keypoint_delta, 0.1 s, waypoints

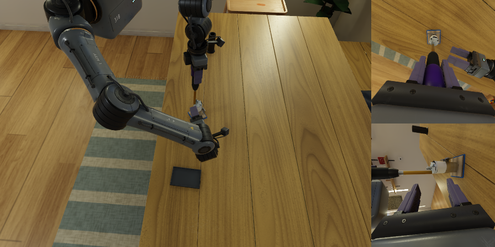R 42 808 614, -13 31 94, 31 92 -26, 60. L 40 671 697, 0 100 0, 24 0 -97, 35. Base. Camera 918, 0 81 58, 100 0 0

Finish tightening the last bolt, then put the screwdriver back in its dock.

R500500500500500500500500500 L500501500498499509502500491 B500500500
